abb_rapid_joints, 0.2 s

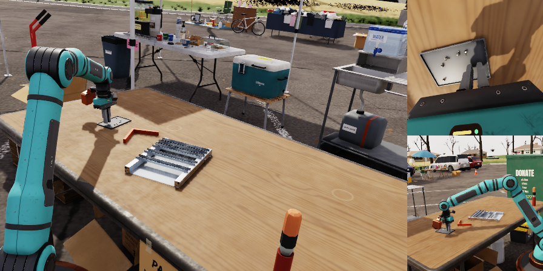R joints -41 25 86 -4 71 -60, 686 528 25, 3 -8 -100, -97 -23 -1, 10. Base. Camera -182 -840 659, 70 59 -40, 67 -74 8
MoveAbsJ [-41.4,24.7,85.8,-3.9,71.1,-60.4], vmax, fine, tool0;
g_MoveTo 10.3;
Set_base [0.0,0.0,0.0];

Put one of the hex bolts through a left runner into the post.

MoveAbsJ [-41.3,24.5,85.3,-3.9,71.8,-60.4], vmax, fine, tool0;
Set_base [0.0,-0.2,0.0];
